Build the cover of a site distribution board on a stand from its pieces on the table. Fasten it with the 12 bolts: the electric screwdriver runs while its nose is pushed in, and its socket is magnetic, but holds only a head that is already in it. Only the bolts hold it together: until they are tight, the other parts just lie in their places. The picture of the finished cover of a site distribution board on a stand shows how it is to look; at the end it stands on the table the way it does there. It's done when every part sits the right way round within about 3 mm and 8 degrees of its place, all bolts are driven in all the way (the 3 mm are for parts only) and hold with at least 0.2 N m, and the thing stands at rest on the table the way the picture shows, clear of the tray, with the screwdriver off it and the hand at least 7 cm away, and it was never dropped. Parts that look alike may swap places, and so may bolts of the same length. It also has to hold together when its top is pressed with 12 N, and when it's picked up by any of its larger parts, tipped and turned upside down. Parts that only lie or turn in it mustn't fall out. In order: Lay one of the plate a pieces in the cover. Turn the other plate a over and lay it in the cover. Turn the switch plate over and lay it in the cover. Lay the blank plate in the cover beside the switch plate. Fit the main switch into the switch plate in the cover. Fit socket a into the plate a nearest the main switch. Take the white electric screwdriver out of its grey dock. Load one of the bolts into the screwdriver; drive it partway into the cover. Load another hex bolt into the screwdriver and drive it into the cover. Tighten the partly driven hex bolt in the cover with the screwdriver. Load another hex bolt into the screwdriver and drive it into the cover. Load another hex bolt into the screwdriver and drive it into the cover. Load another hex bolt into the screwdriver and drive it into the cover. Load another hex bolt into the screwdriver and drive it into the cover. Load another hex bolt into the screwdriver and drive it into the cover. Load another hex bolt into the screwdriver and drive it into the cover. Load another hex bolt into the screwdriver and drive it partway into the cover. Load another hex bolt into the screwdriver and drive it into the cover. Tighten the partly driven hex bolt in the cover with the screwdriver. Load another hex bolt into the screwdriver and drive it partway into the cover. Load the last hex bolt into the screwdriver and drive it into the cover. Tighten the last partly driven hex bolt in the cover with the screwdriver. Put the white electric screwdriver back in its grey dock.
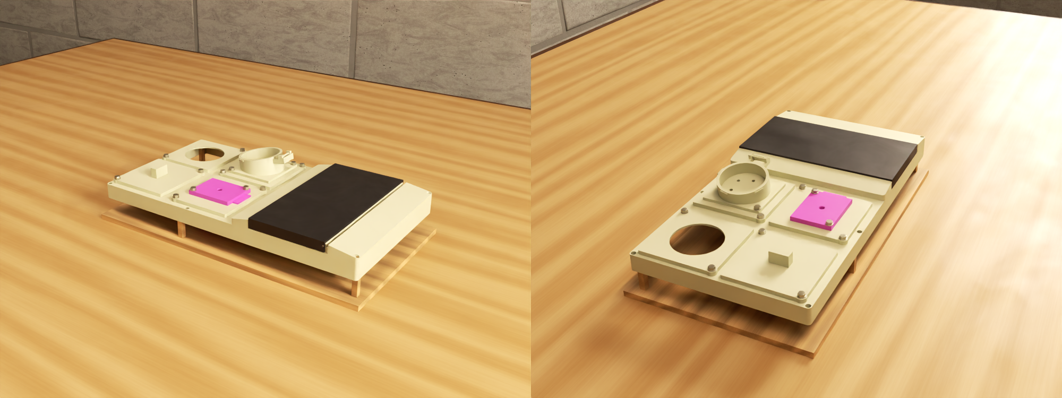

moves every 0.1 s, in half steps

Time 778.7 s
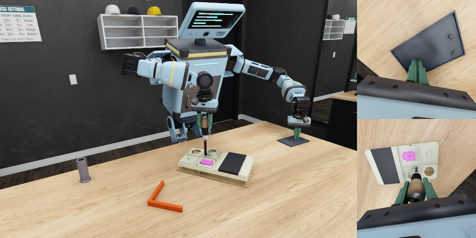C518 R524588472501600500407501536034e449515479 L665635534500600500406500534002e661551605

hold
R501508499
hold
hold
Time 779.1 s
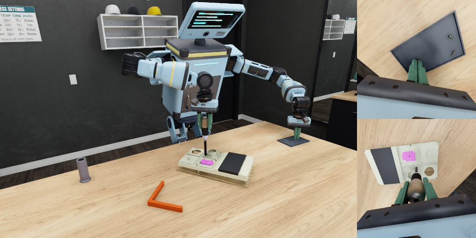C518 R524588472501600500407501536034e449516479 L665635534500600500406500534001e660551605

hold
R500508500
hold
hold
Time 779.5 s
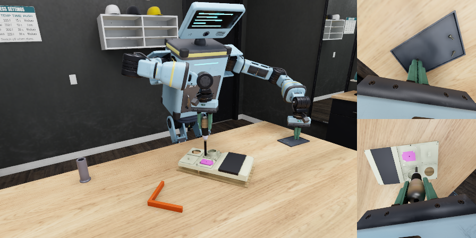C518 R524589472501600500407501536034e449516479 L665635534500600500406500534001e660551605

hold
hold
hold
R500508500
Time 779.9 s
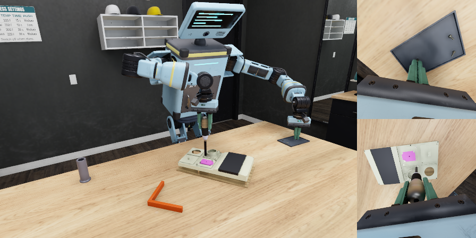C518 R524589472501600500407501536034e449516479 L665635534500600500406500534001e661551605

hold
hold
hold
R499508499
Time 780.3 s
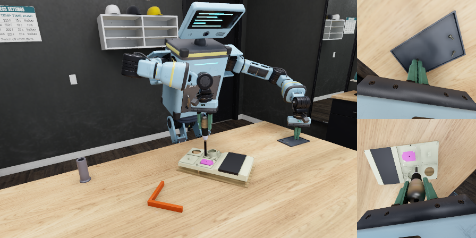C518 R524589472501600500407501536034e449516479 L665635534500600500406500534001e661551605

hold
hold
hold
R500508500
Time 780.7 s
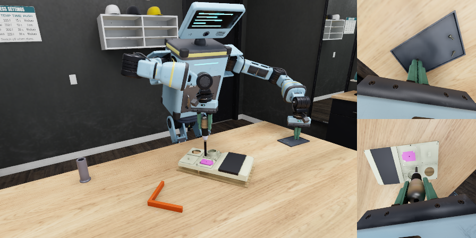C518 R524589472501600500407501536034e448516479 L665635534500600500406500534001e661551605

hold
hold
R499508501
hold
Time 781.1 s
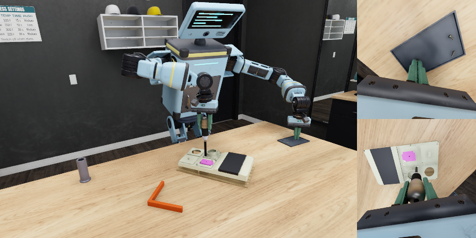C518 R524589472501600500406501535034e449516479 L665635534500600500406500534001e661551605

hold
hold
hold
hold
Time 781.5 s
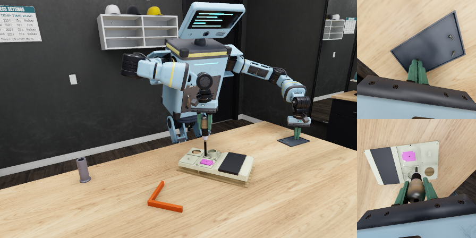C518 R524589472501600500407501536034e448516479 L665635534500600500406500534001e661551605

hold
hold
hold
hold
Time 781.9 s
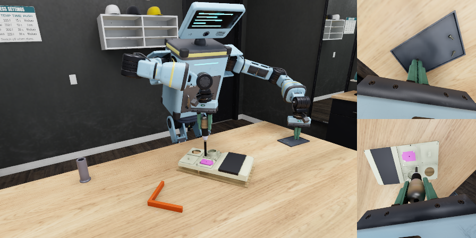C518 R524589472501600500407501536034e448516479 L665635534500600500406500534001e661551605

hold
hold
hold
hold
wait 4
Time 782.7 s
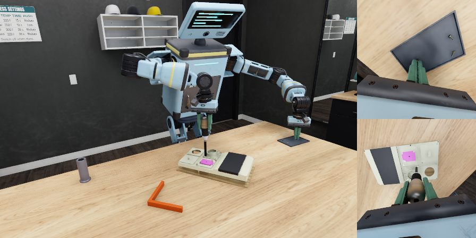C518 R524589472501600500407501536034e448516479 L665635534500600500406500534001e661551605

hold
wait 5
R500506500 L500498500
R503502497501500501500 L497484497499500501500
R505498494504500504500 L487466491494500503500
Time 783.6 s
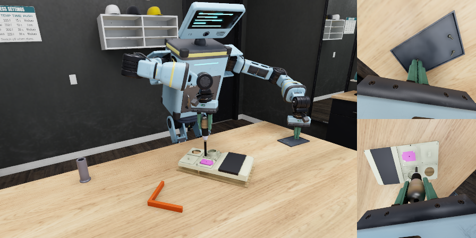C518 R524589472501600500407501536034e449516479 L665633534500600499406500534001e661551606

R508498488509500505500 L462462479485502508500
R511502480516500507500 L434466468475504512500
R512504473522500509500 L417474460471504514500
R513504468523500511500 L409478456468504517500e502500513
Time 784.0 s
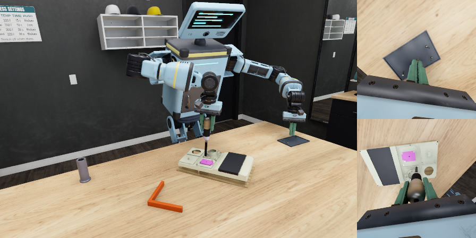C518 R526589468495599512407491535034e455517477 L652626527493598484407499537001e662549610

R513506468523500511500 L409482454468504517500
R513506468523500511500 L411480455467504518500
R515506470522500512500 L406482457467506518500
R513506471522500512500 L408484461467506515500
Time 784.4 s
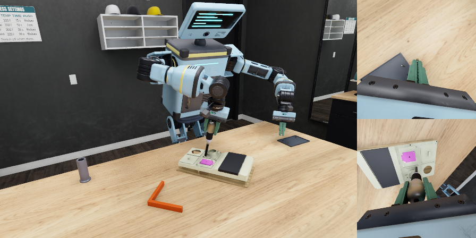C518 R529590462487594531408476532034e467521476 L633622518480590461409497540001e661552612

R512508473520500511500 L407482459467506515500
R510510474522500509500 L408480461468504517500
R511514477522500509500 L408478464467504518500
R511514480519500509500 L408480466465506517500e486532495
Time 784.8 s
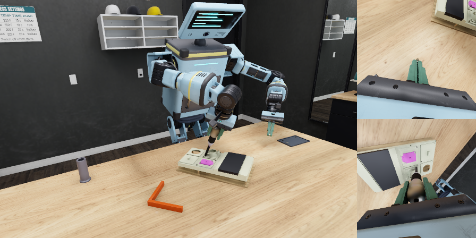C518 R531592456480587546411465527034e482527477 L612617510468575442411496545001e659558611

R508506486512498505500 L410480468467506515500
R504494490506500503500 L410482468468504517500
R503474494501500501500 L410480465468504517500
R506454500 L408476464467504515500
